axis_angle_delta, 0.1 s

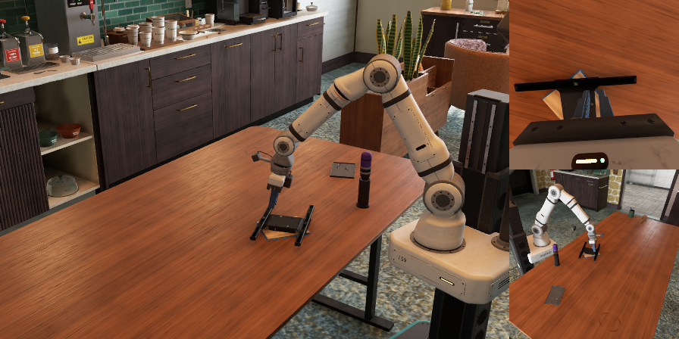R 333 -458 69, 9 -18 -98, -81 -59 3, 16. Base. Camera 1498 866 930, -59 -71 -39, -77 64 0

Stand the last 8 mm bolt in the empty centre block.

position: -4.0 -1.5 0.4; rotation: 0.37 0.22 -0.90 13.3; gripper: 1.2
base: 0.0 0.0 0.0
